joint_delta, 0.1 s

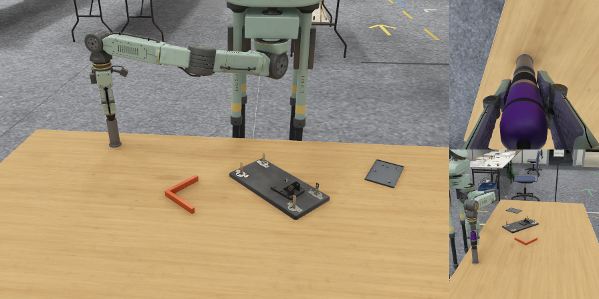R joints 35 105 90 65 -104 -96 -33, 452 -586 161, -1 0 -100, 93 38 -1, 36. Torso joints 610. Base. Camera 1823 -4 788, -86 -10 -50, -11 99 -1

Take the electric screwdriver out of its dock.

R500505509500492504501484 T504 B500500500
